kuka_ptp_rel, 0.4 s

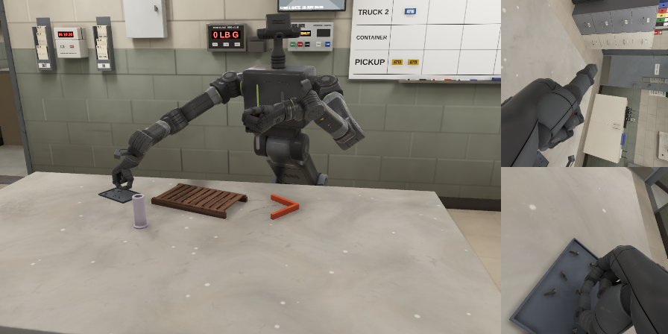R joints 66 29 -53 51 25 -98 107, 612 -402 19, 4 6 -100, -7 -100 -6, 0, tips 18 39 106, 19 51 108, 6 45 64, -10 43 57, -22 42 52. L joints 68 30 -30 71 92 -49 93, 699 143 392, 22 -94 28, -80 -1 60, 0, tips 68 -94 80, 22 -42 73, 5 -36 67, -11 -34 65, -29 -44 73. Torso joints 248. Base. Camera 1807 708 618, -86 -41 -31, -43 90 -1

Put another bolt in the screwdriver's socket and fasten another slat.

R: PTP_REL {A1 -6.38, A2 4.16, A3 6.93, A4 19.76, A5 9.01, A6 -1.28, A7 3.65}
L: PTP_REL {A1 -0.21, A2 -0.11, A3 0.01, A4 -0.23, A5 0.09, A6 0.07, A7 -0.33}
SET_torso({t1 1.6})
